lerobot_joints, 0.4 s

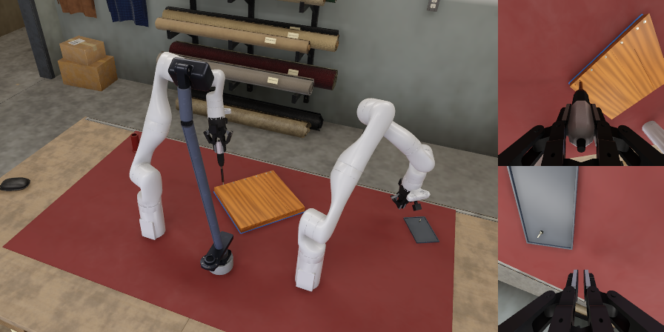R joints -20 42 28 96 -46 45 -73, 531 -604 845, 25 7 -96, -55 83 -9, 8. L joints 22 25 18 96 -19 72 -1, 444 203 974, -19 -17 -97, 9 -98 16, 29. Camera -997 -499 2074, 74 29 -60, 37 -93 1
{"right_j1.pos": -19.6, "right_j2.pos": 42.2, "right_j3.pos": 27.7, "right_j4.pos": 96.4, "right_j5.pos": -45.7, "right_j6.pos": 45.0, "right_j7.pos": -73.2, "right_grip.pos": 9, "left_j1.pos": 21.9, "left_j2.pos": 24.9, "left_j3.pos": 17.9, "left_j4.pos": 95.7, "left_j5.pos": -19.0, "left_j6.pos": 71.8, "left_j7.pos": -1.1, "left_grip.pos": 33}

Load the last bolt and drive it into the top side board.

{"right_j1.pos": -16.6, "right_j2.pos": 49.2, "right_j3.pos": 39.3, "right_j4.pos": 91.2, "right_j5.pos": -56.1, "right_j6.pos": 48.1, "right_j7.pos": -95.0, "right_grip.pos": 11, "left_j1.pos": 21.9, "left_j2.pos": 24.9, "left_j3.pos": 17.9, "left_j4.pos": 95.5, "left_j5.pos": -19.0, "left_j6.pos": 72.1, "left_j7.pos": -1.1, "left_grip.pos": 17}
